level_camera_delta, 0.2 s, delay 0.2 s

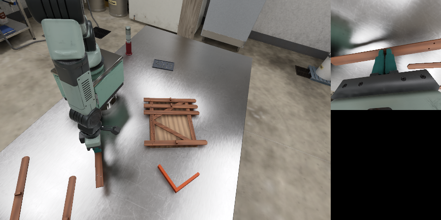R -198 705 372, 0 100 0, 27 0 -96, 7. Camera 773, 9 75 65, 99 -12 0

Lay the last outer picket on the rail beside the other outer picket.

R521494532500536500493
